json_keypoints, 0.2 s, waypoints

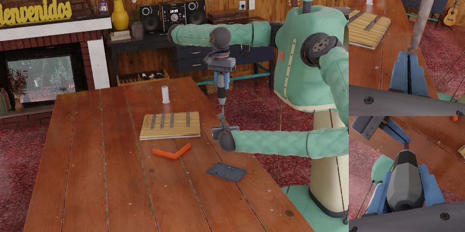R 535 185 1096, 1 0 -100, 71 -71 0, 34. L 542 194 906, -17 -97 -15, -99 17 0, 2. Camera 1000 1741 1659, -14 -91 -39, -98 19 -8
{"right": {"points": [534.3, 184.8, 1215.6, 516.0, 203.6, 1095.5, 553.8, 165.6, 1095.7]}, "left": {"points": [562.2, 311.2, 924.6, 531.2, 196.1, 906.5, 552.8, 192.4, 906.4]}}

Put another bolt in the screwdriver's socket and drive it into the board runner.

{"right": {"points": [536.7, 181.7, 1210.0, 530.4, 188.7, 1089.9, 544.5, 174.5, 1090.0]}, "left": {"points": [562.4, 310.9, 924.8, 532.3, 195.7, 906.8, 552.0, 192.3, 906.7]}}
